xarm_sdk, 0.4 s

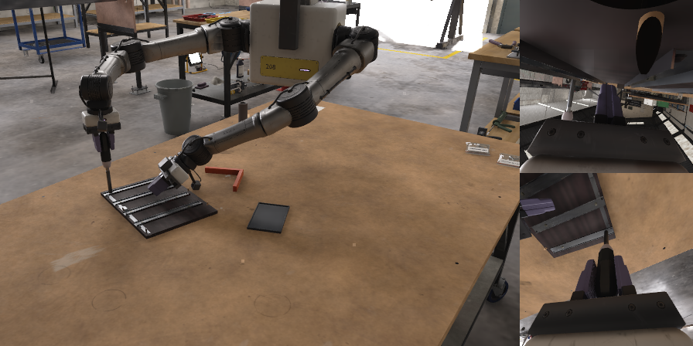R 604 -400 171, 0 -1 -100, 77 -64 0, 27. L 577 -258 41, 56 -57 -60, 72 70 0, 0. Base. Camera 1666 468 705, -85 -31 -43, -35 94 2
right.set_servo_cartesian([603.7, -400.1, 170.8, 179.9, 0.5, 50.2])
right.set_gripper_position(244)
left.set_servo_cartesian([576.8, -258.4, 40.6, 179.6, 52.9, 134.0])
left.set_gripper_position(0)
base.move(0.0, 0.0, 0.0)

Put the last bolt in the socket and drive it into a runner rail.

right.set_servo_cartesian([603.0, -400.4, 167.5, 179.5, 0.6, 50.1])
right.set_gripper_position(2)
left.set_servo_cartesian([576.5, -258.2, 40.4, 179.6, 52.9, 134.0])
